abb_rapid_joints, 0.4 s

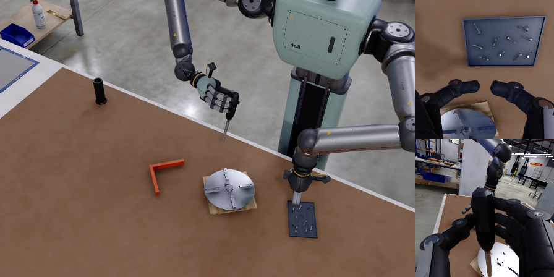R joints 30 96 -89 129 19 47 118, 316 -195 282, 27 96 -1, 92 -25 30, 23, tips 0 -21 145, 23 19 146, 0 19 146, -23 19 147. L joints 83 31 -107 108 -71 -9 5, 433 121 89, -5 -2 -100, 94 33 -6, 13, tips 0 17 129, 23 -103 129, 0 -14 130, -23 -100 132. Torso joints 784. Base. Camera 1499 333 1477, -61 -32 -73, -48 88 2
T_ROB_R: MoveAbsJ [29.8,96.1,-89.1,129.0,19.2,46.5,118.2], vmax, fine, tool0;
T_ROB_R: g_MoveTo 22.6;
T_ROB_R: Set_thumb [0.0,-21.0,144.7];
T_ROB_R: Set_index [23.0,19.2,146.3];
T_ROB_R: Set_middle [0.0,19.4,146.0];
T_ROB_R: Set_ring [-23.0,19.2,146.8];
T_ROB_L: MoveAbsJ [83.1,30.8,-107.4,107.5,-71.0,-8.8,4.6], vmax, fine, tool0;
T_ROB_L: g_MoveTo 13.4;
T_ROB_L: Set_thumb [0.0,16.9,129.4];
T_ROB_L: Set_index [23.0,-102.7,129.1];
T_ROB_L: Set_middle [0.0,-14.2,130.3];
T_ROB_L: Set_ring [-23.0,-99.8,131.7];
Set_torso [783.8];
Set_base [0.0,0.0,0.0];

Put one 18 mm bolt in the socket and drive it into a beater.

T_ROB_R: MoveAbsJ [29.2,84.8,-87.7,128.5,14.6,39.2,94.4], vmax, fine, tool0;
T_ROB_R: g_MoveTo 7.6;
T_ROB_R: Set_thumb [0.0,5.4,132.1];
T_ROB_R: Set_index [23.0,4.5,140.3];
T_ROB_R: Set_middle [0.0,5.8,141.7];
T_ROB_R: Set_ring [-23.0,3.5,141.3];
T_ROB_L: MoveAbsJ [82.1,35.6,-110.6,108.0,-68.0,-11.8,-11.3], vmax, fine, tool0;
T_ROB_L: g_MoveTo 9.7;
T_ROB_L: Set_thumb [0.0,15.7,129.1];
T_ROB_L: Set_index [23.0,-101.8,129.8];
T_ROB_L: Set_middle [0.0,-13.6,131.0];
T_ROB_L: Set_ring [-23.0,-101.3,130.1];
Set_base [0.0,0.1,0.0];
